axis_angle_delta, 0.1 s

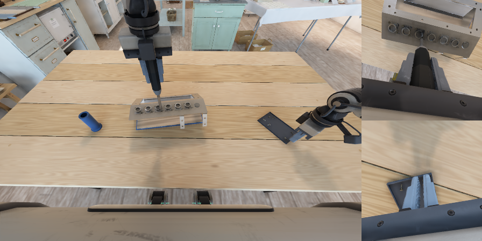R 341 -468 37, -4 -3 -100, -52 86 0, 8. L 428 78 263, 0 0 -100, 13 -99 0, 28. Base. Head 0 55. Camera 112 0 491, 57 0 -82, 0 -100 0

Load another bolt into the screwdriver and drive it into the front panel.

right position: 0.0 0.0 0.0; gripper: 0.9
left position: 0.0 -0.1 0.1; rotation: -0.47 -0.82 -0.32 0.1; gripper: 0.0
base: 0.0 0.0 0.0
